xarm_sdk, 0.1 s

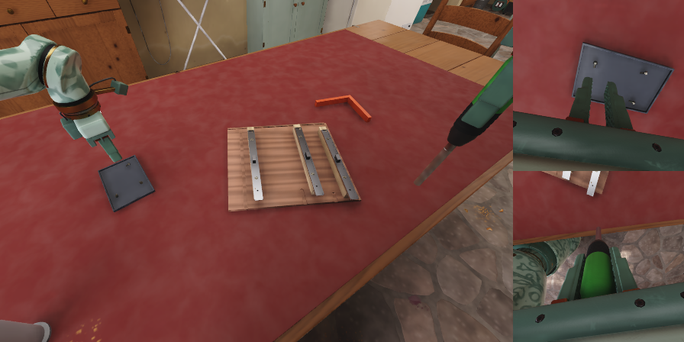R 400 -301 1056, 0 0 -100, 50 -87 0, 30. L 636 281 823, 0 0 -100, -85 -53 1, 18. Base. Head -8 50. Camera 218 -10 1205, 64 -9 -77, -13 -99 0
right.set_servo_cartesian([399.6, -300.8, 1056.4, -179.7, -0.1, 29.7])
right.set_gripper_position(232)
left.set_servo_cartesian([635.8, 281.1, 823.3, 179.7, 0.0, -58.1])
left.set_gripper_position(135)
base.move(0.0, 0.0, 0.0)
head.move(-7.6, 50.1)

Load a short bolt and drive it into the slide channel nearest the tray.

right.set_servo_cartesian([399.4, -300.6, 1057.3, -179.8, 0.0, 29.7])
right.set_gripper_position(155)
left.set_servo_cartesian([639.8, 288.1, 799.5, 179.8, 0.0, -57.8])
left.set_gripper_position(41)
base.move(0.0, -0.1, 0.0)
head.move(-7.5, 50.1)
